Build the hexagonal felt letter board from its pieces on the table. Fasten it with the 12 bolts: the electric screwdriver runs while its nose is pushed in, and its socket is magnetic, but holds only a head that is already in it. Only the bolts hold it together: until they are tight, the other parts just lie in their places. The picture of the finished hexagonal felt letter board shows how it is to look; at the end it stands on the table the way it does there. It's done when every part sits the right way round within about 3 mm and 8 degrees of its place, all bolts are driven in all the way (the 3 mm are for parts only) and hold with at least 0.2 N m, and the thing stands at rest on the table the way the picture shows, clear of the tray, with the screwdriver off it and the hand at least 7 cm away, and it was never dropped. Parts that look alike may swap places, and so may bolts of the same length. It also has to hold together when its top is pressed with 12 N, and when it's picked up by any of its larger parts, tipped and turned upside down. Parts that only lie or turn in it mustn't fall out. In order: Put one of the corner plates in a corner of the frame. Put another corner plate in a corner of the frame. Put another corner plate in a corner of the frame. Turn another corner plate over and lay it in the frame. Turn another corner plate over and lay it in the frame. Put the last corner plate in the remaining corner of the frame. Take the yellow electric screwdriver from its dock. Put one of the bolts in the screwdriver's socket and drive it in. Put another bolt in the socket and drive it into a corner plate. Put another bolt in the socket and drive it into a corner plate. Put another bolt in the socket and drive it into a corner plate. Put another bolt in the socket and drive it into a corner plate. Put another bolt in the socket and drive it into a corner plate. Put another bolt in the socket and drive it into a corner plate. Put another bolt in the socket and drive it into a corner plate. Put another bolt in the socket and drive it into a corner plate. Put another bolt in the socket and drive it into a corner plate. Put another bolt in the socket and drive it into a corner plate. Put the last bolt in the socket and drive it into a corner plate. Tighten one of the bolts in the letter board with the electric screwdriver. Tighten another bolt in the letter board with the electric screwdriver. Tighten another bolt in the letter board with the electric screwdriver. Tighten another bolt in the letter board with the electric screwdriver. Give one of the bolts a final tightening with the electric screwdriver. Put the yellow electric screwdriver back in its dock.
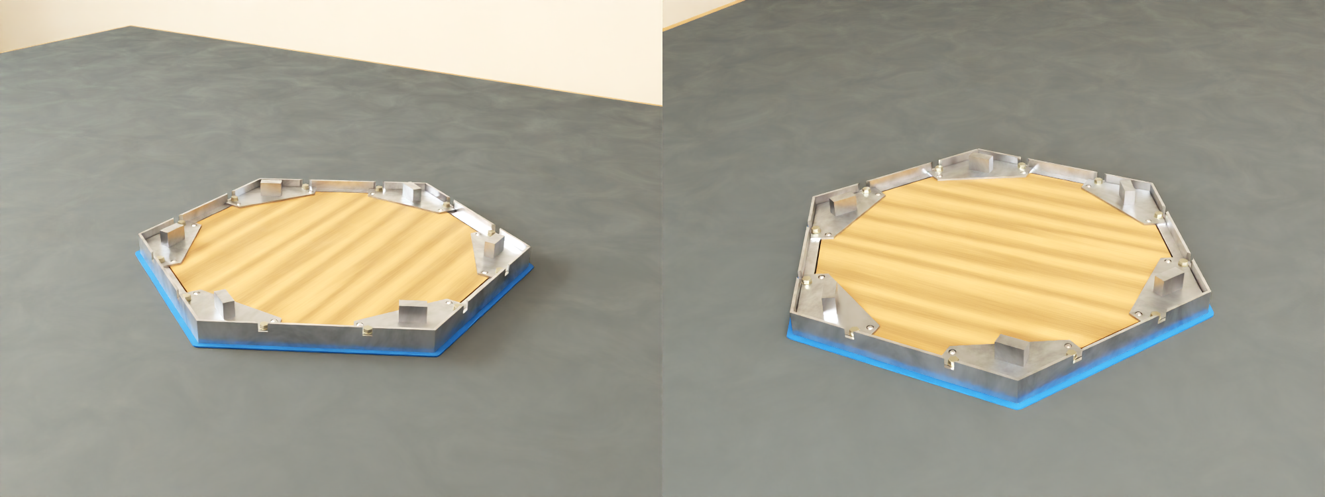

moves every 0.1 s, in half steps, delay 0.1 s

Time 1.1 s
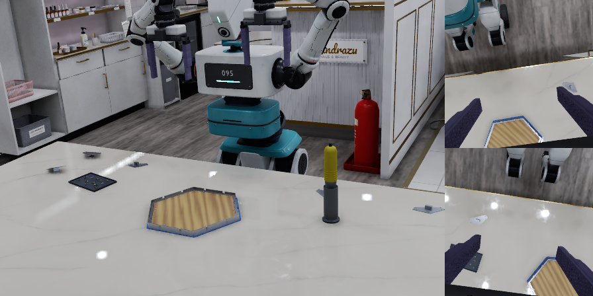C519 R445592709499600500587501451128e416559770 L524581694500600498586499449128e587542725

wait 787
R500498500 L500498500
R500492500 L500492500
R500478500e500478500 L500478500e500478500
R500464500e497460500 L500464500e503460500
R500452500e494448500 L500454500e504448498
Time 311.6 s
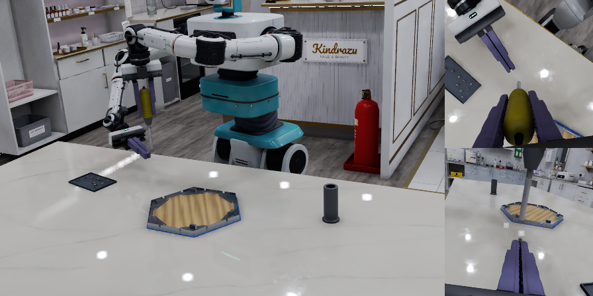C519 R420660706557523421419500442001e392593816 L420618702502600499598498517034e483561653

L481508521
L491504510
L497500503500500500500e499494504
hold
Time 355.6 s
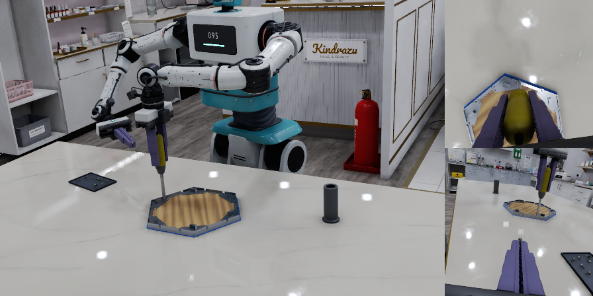C519 R404656728556523421419500442002e395583823 L435640640501600500550500587034e513577629

L499488501
L499486501
L500490500
L500492500
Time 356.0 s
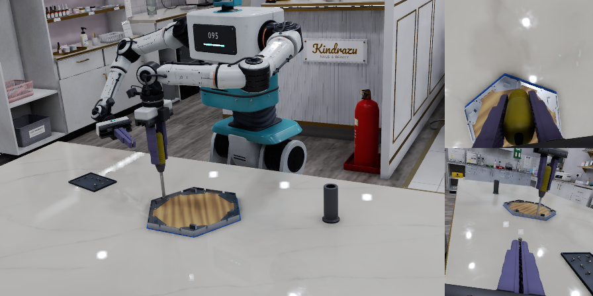C519 R404656728556523421419500442002e395583823 L435639640501600500550500587034e513576629

hold
hold
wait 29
R501500499 L500494500
R505502494 L500486500500504500500
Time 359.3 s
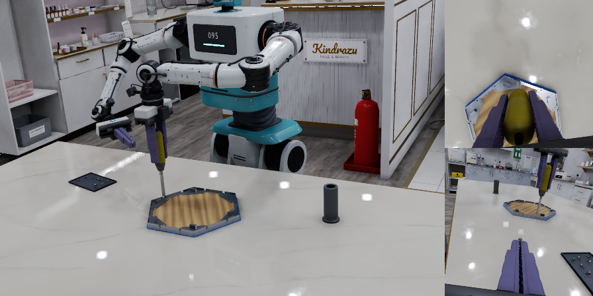C519 R404656728556523421419500442002e395583823 L435638640501600500550500587034e513576629

R509502490 L497474506500508500500
R511502485 L495462520500514500500
R515502481 L489456539500520500500
R520504475 L480462560499526499500e465476514
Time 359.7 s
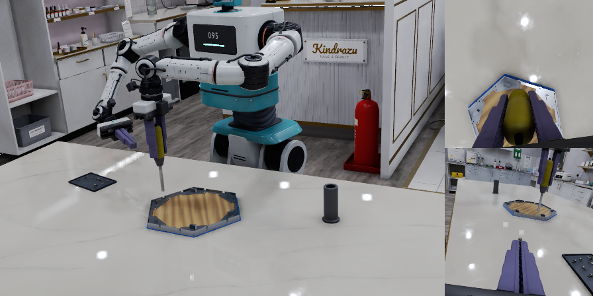C519 R405657726556523421419500442002e394584823 L434633642501600500555500583034e512574630

R523506469 L474468576499532499500
R524504465 L471470588500538500500
R527504462 L473470592503540500500
R528506461 L473474592503540500500
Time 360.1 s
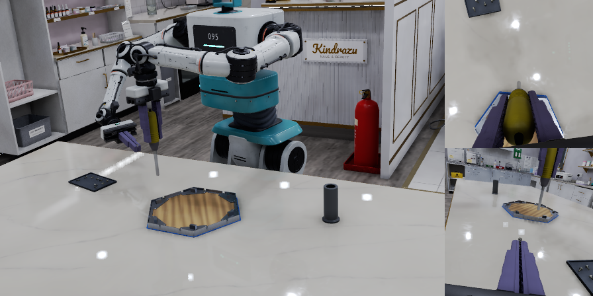C519 R410658719556523421419500442002e394587821 L429626659501600499573500568034e502570634

R527506462 L471476590500540500500
R524506465 L471478590500538500500
R521504471 L474478590501538501500e450480546
R520502475 L476480589501536501500
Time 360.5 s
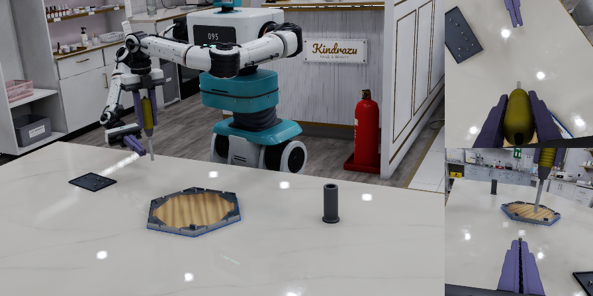C519 R416659711556523421419500442002e393590817 L423621680502600499590499543034e491567643

R516502479 L477486585499534501500
R511502485 L479496573500528500500
R505500491 L481504559501520501500
R503500494 L487506537501512501500
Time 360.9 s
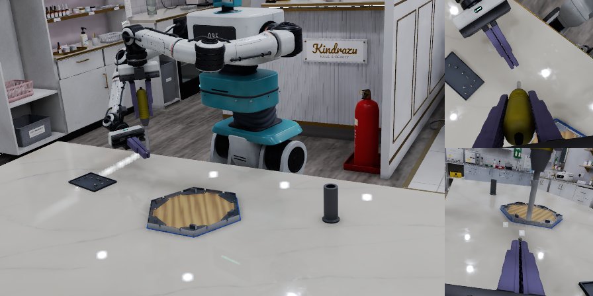C519 R419659706556523421419500442002e393592815 L418618700501600498598499519034e481564654

L494506521500508500500
hold
hold
hold
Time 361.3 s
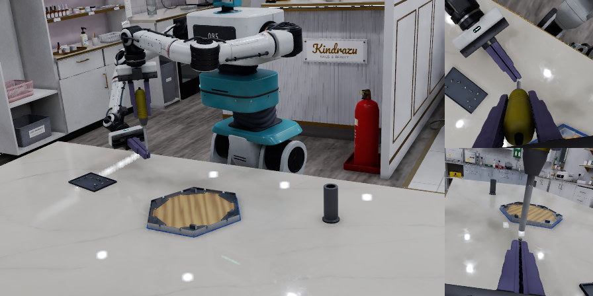C519 R420659705556523421419500442002e393592814 L416620706501600498599499512034e478565658

L500498500
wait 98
L499500501
L499504504
L497508506
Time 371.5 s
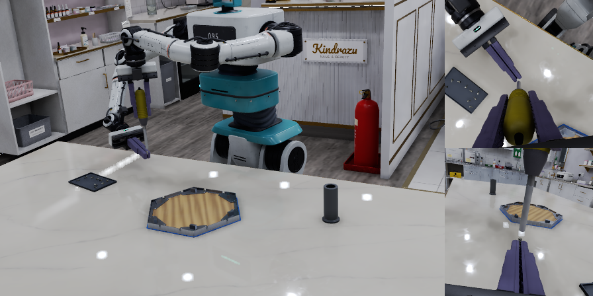C519 R420659705556523421419500442002e393592814 L416620706501600499599499512034e478565658

L497510506
L499510504
L499510501
L500510500
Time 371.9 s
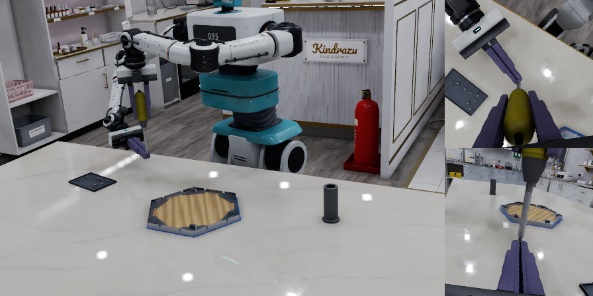C519 R420659705556523421419500442002e393592814 L416622707501600499599499512034e478566659

L501510499
L501508499
L501506499
R500494500499498499500
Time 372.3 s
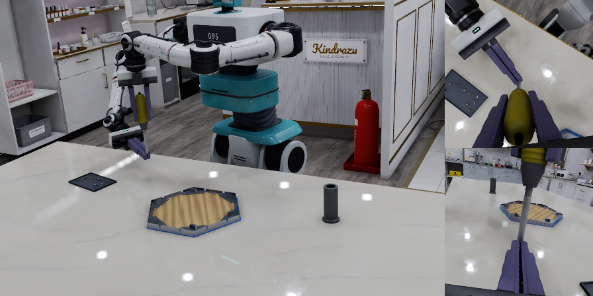C519 R420660705556524421418500442002e393592814 L416624707501600499599499512034e478568659

L500506500
hold
L501506499
L501502499
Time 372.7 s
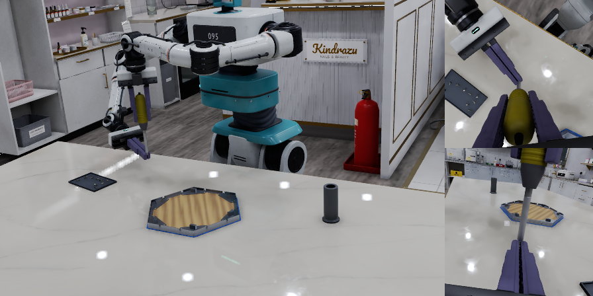C519 R420660706557525421419500442002e393592814 L415624707501600499599499512034e478568659

L501496499
L501492499
L500494500
L500494500
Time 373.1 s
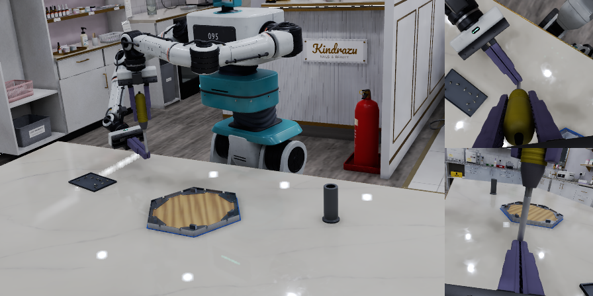C519 R420659705557524421419500441001e393592814 L416624707501600499599499512034e478567659

hold
hold
hold
hold
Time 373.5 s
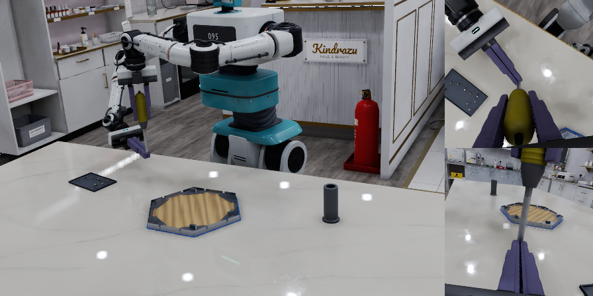C519 R420659705557523421419500441001e393592814 L416623707501600499599499512034e478567659

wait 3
R500502500501500501515
R500502500501500501508
hold
hold
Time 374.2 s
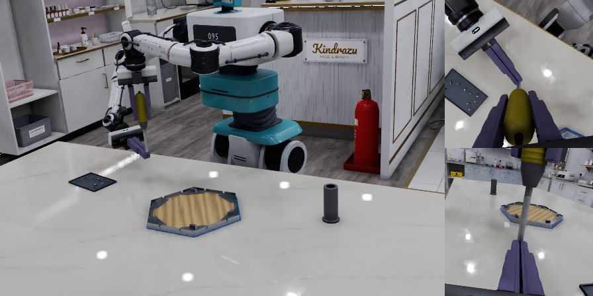C519 R420659705557524421419500441001e393592814 L416623707501600499599499512034e478567659

hold
hold
hold
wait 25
R499500504 L500494500
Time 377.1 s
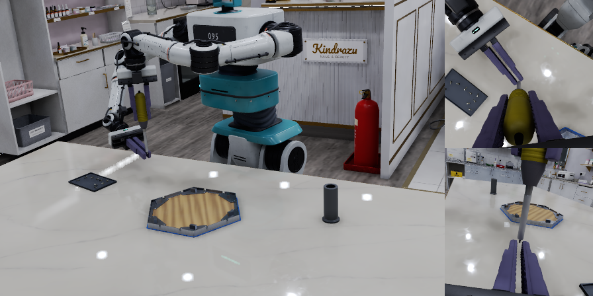C519 R420659705557524421419500441008e393592814 L416623707501600499599499512034e478567659

R493502510 L500486500500498500500
R485504522504500498500 L502480491500494500500
R479506532515502495500 L505478474500490500500
R475504536529502494500 L506482452500486500500e520486469
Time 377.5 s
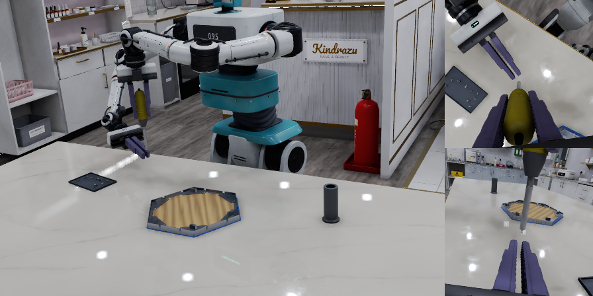C519 R417660709557526422419502442008e393591815 L416620705501600498599499515034e478566659

R476494532542500493500 L510492433500482500500
R477490519549502491500 L512502422500480500500
R473498500551506492500 L513510414500478500500
R468502484551510492500 L512510410500476500500
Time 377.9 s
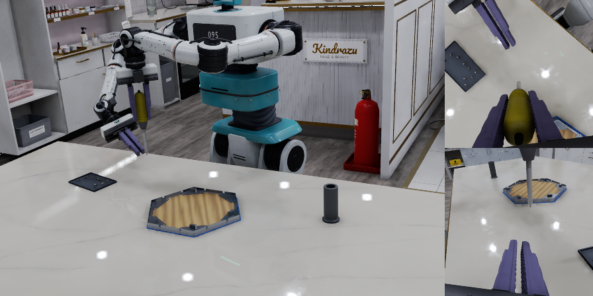C519 R412659715558546432419525448008e391581817 L418619690501600499596500529034e484565651

R465508482552512494500 L510510412500474500500
R465510482552512496500 L510508415499474499500
R465510482551514498500 L510506415499474499500
R464510483550518499500e477468433 L510506415500474500500
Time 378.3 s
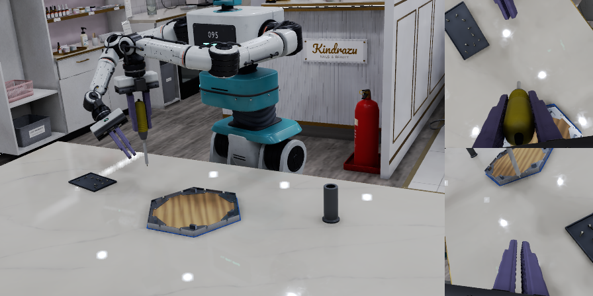C519 R405660712555566449416545469008e386576808 L420622669502600499588499547034e492567642

R464508483550520502500 L513508414499474501500e534498472
R464506483548520506500 L513510414499472501500
R465506485548520506500 L513506414500472500500
R465508485547522508500 L515506413500474500500
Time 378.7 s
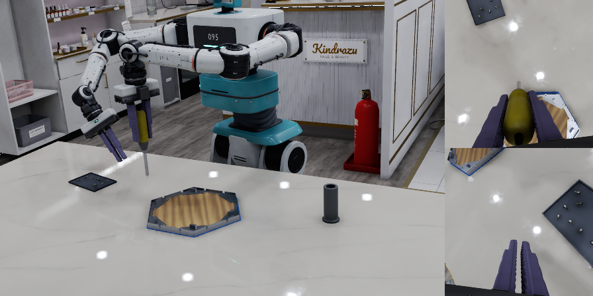C519 R397661708547583469413550499008e382569793 L422624650501600499577500564034e499568636

R464508483544524511500 L515510413497474500500
R464506483544524514500 L515510413497474500500
R462506482543526515500 L513510412500476500500
R462510482542526517500 L512512413500478500500
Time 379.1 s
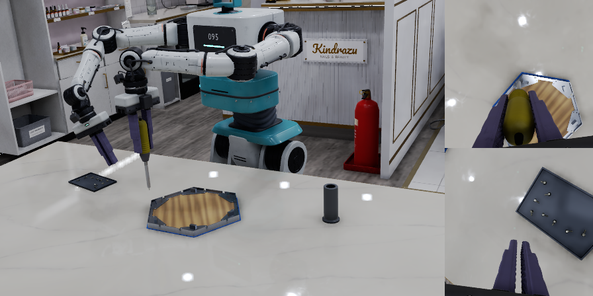C519 R389662705537592492412538530008e382564774 L426627630502600499563500578034e504569633

R460514482542526519500e526512407 L512516416499478501500e504496498
R462518482538524521500e532528415 L510518427497480500500
R470522486531522520500 L508526444497484500500e496506502
R478524491525516517500 L504532466500488500500
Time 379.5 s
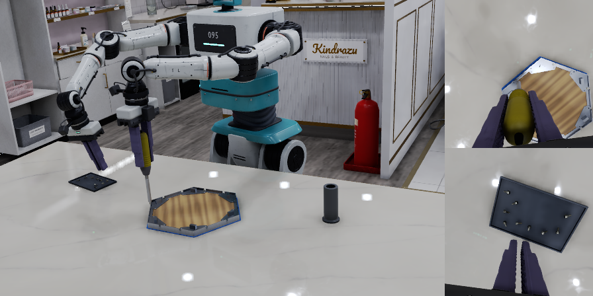C519 R381665700525596514417513555008e387566754 L428631612502600500550499587034e504569633

R486514495516510512500 L501520482499492501500
R496510499507506507500 L500516494
hold
hold
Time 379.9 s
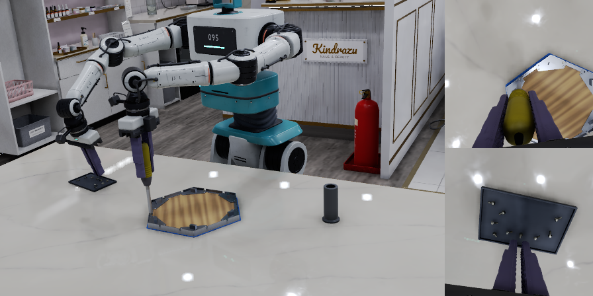C519 R379668699519595523421501562008e392571744 L429636608501600499546500589034e504571633

hold
hold
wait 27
R500504500 L499500501
R500514500501500501500 L496502504
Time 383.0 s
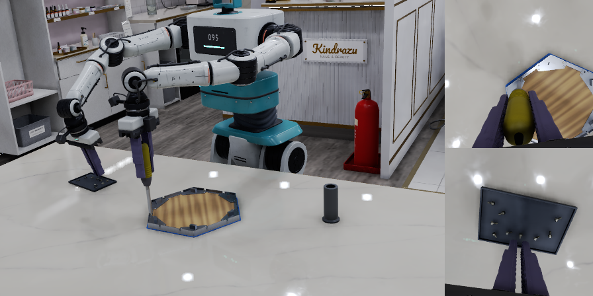C519 R379668699519596523421501561008e392571744 L428636608501600499546500589034e504571633

R500518500 L496506504
R500516500 L499506504
R500512497
R501506499 L500500500
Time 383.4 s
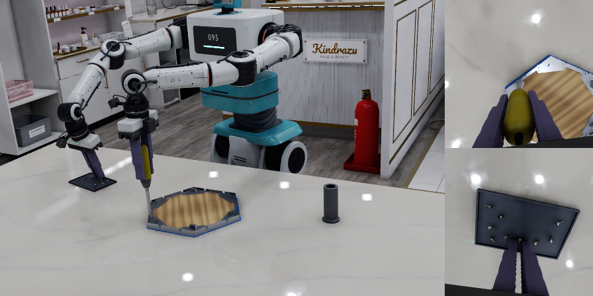C519 R379671699519595523421500561008e393573743 L428638609501600499546500589034e503572634

hold
hold
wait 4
L500500500
L500502500
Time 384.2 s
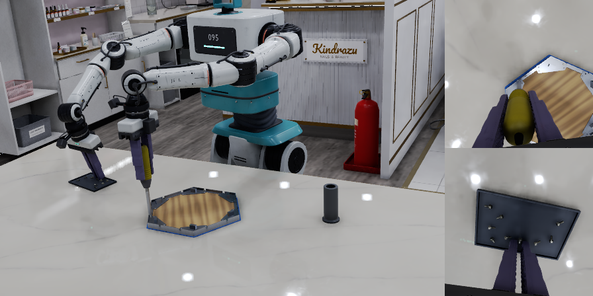C519 R379671699518595523421500561008e394574743 L428638609501600499546500589034e503572634

L500504500
L500504500
hold
hold
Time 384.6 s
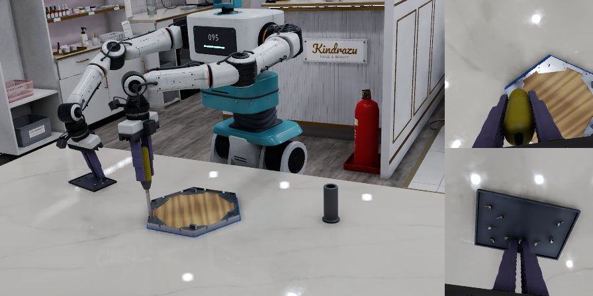C519 R379671699518595523421500561008e394574743 L428639609501600499546500589034e503573634

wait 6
R501504499500500500492
L499502501
L499508501
L497508500
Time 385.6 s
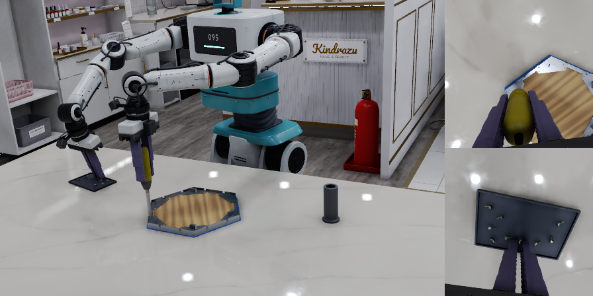C519 R379671699518595524421500561007e394574742 L428639609501600499546500589034e503573634

L500506500
L500508500
hold
hold
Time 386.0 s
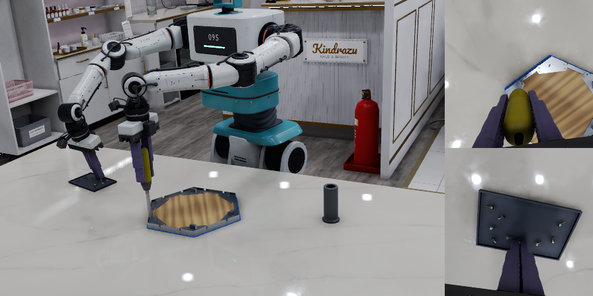C519 R379671699519595523421500561001e394574742 L428640609501600499546500589034e503573634

hold
hold
hold
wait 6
R497496503 L500508500501496499500
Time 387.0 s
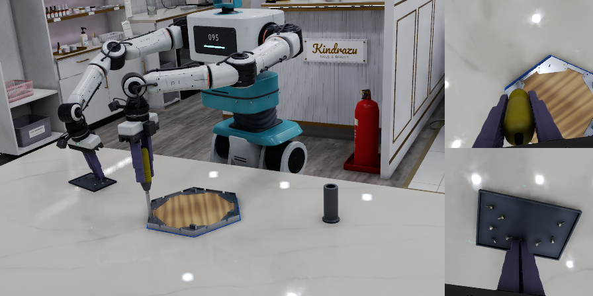C519 R379671699519595523421500561001e394574742 L428640609501600499546500589034e503573634

R497486503499500499500 L500508500501494499500
R501474501490492493500 L500506500500494500500
R506466500480484487500 L503506500501492501500
R510462507471476484500 L501508499501490501500
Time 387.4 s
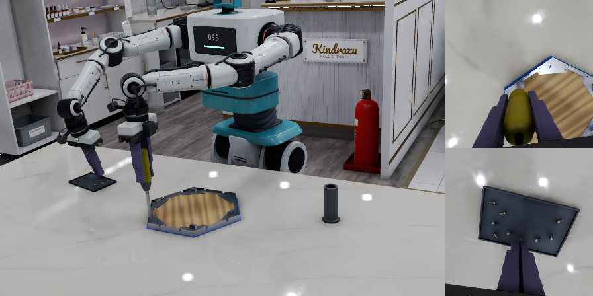C519 R379668699520596519419506558001e392571745 L428640609502600499542500591034e502573634

R519462515465472482500 L500508500500488500500
R525472523462470482500 L499508501500488500500
R525482526461470483500 L500508500500490500500
R525488526460470488500 L500508500500490500500
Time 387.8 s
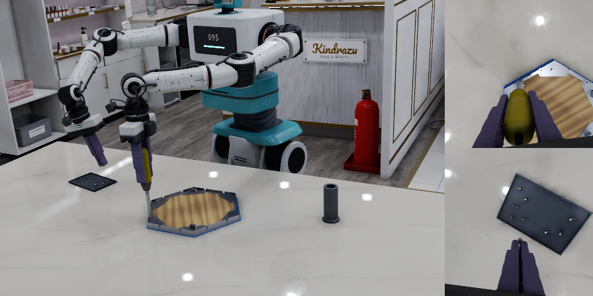C519 R383661703530595499411529534001e384565764 L428640608502600499534500594034e502574634

R525492529458472489500 L501508501500490500500
R525494529459472492500 L501508501501490501500
R525496529457472493500 L500510500501490501500
R524494527457472496500 L500510500501490501500
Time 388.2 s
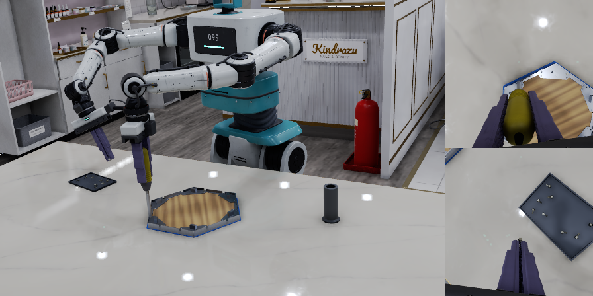C519 R388659710538589477408540503001e381567787 L428640608502600499527500596034e503574634

R522494529456474498500 L501510501500490500500
R524492530455476499500 L501510501500488500500
R525492531455476502500 L500510500501488501500
R525492531455476505500 L500508500503490500500
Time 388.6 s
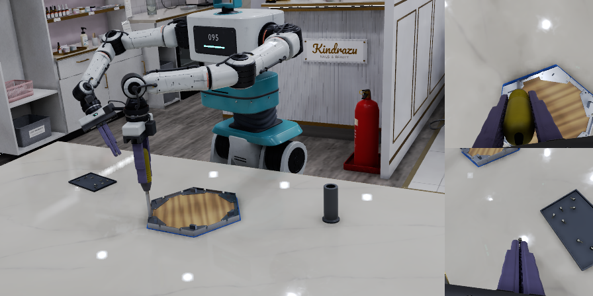C519 R393659716545578456411536472001e384572806 L428640608502600499519501598034e503574634

R525492531454478506500 L500508500500490500500
R527492533452480508500 L501510501500490500500e504498498
R527492536454482509500 L501510501501490501500
R524492533459486509500 L500510500501490501500
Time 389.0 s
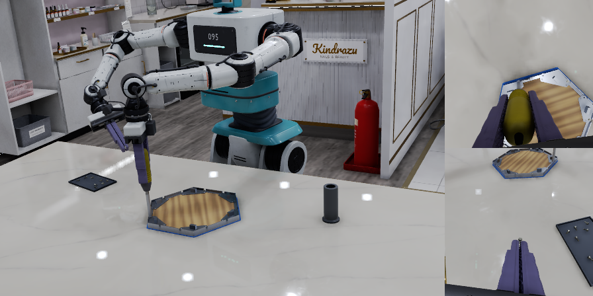C519 R399657723549562439416516449001e391574820 L429640608502600499511500599034e503574634

R521494530465490509500 L500510500500490500500
R515496525479494505500 L500504500501490499500
R512498519493496502500 L499498501
L501500501501498501500
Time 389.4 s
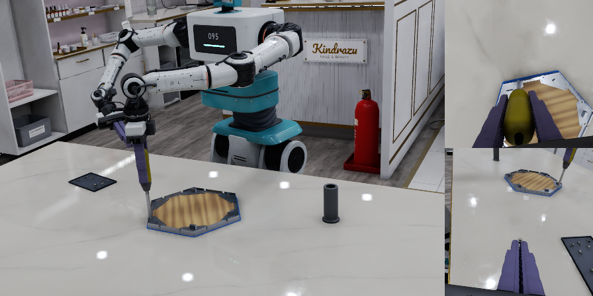C519 R403656729550551430418501442001e395574828 L429640607502600500504500600034e502573635

R502500504
hold
L499502501
hold
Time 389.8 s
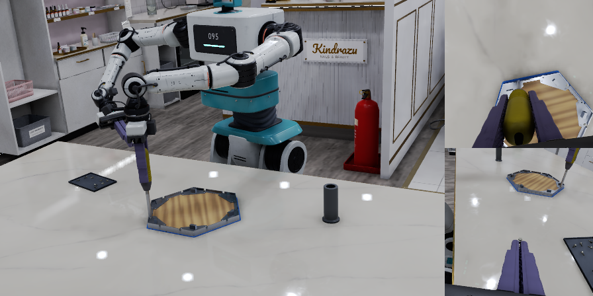C519 R403656730551551430419501442001e396573829 L429640607501600500504500600034e503573634

hold
L499504501
L500512500
L500516500
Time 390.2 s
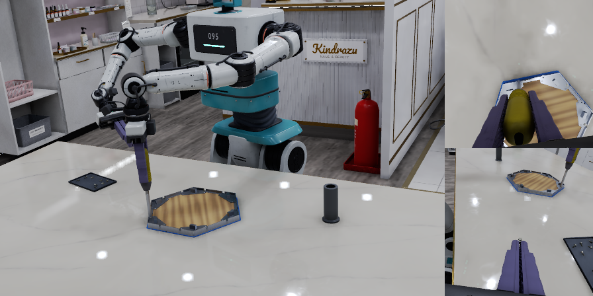C519 R403656730550551430419501442001e396573829 L429640607502600500504500600034e503573634

L500510500
L500506500
hold
hold
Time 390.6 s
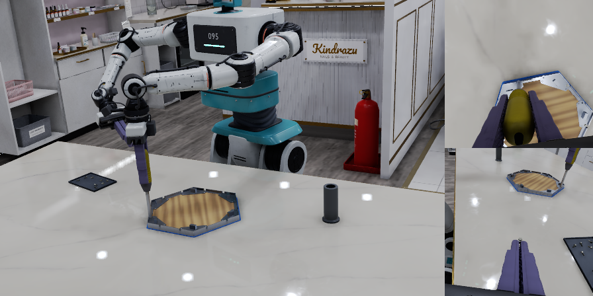C519 R403656730550551430419501442001e396573829 L429641607502600500504500600034e503574634

hold
L500506500
L500500500
L500496500
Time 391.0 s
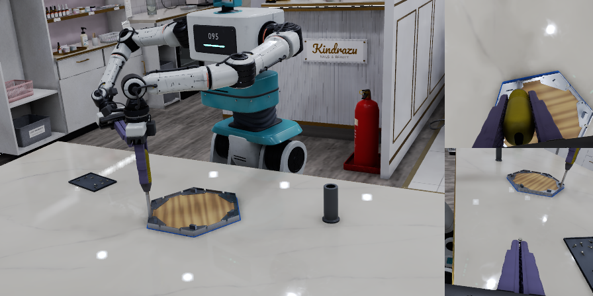C519 R403656730551551430419501442001e396573829 L429641607502600500504500600034e503574634

hold
hold
hold
hold
hold
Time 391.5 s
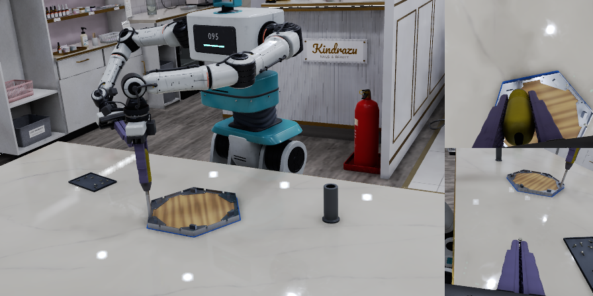C519 R403656730551551430419501442001e396573829 L429640607501600500504500600034e503574634

L500510500
L500520500
L500514500
L500496500
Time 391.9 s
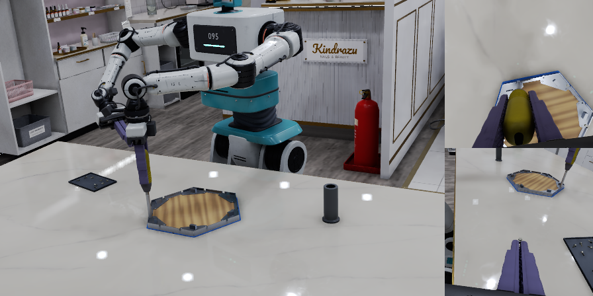C519 R403656730550551430419501442001e396573829 L429641607501600500504500600034e503574634

L500492500
hold
hold
hold
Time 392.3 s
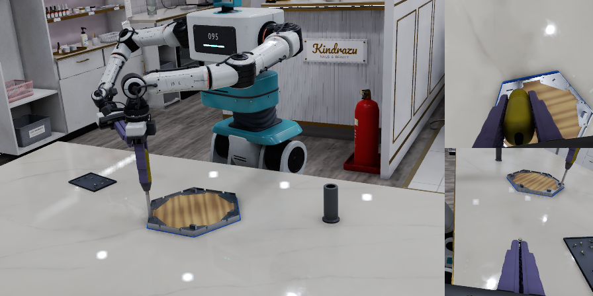C519 R403656729551551430419501442001e396573829 L429640607501600500504500600034e503574634

hold
L500502500
L499512501
L499520501
L497508500
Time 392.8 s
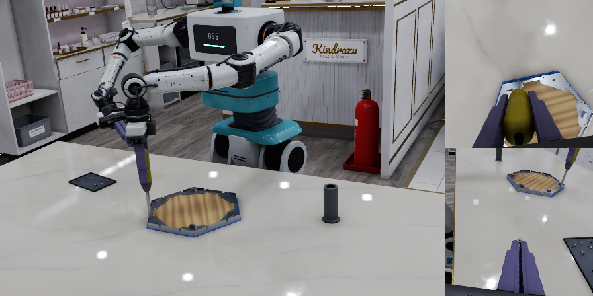C519 R403656730550551430419501442001e396573829 L429641607501600500504500600034e503574634

L499494499
L499494499
hold
hold
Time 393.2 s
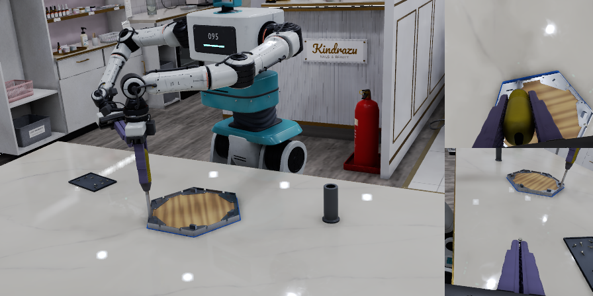C519 R403656730551551430419501442001e396573829 L429640607502600500504500600034e502574635

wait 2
L500504500
L500516500
hold
L500502500
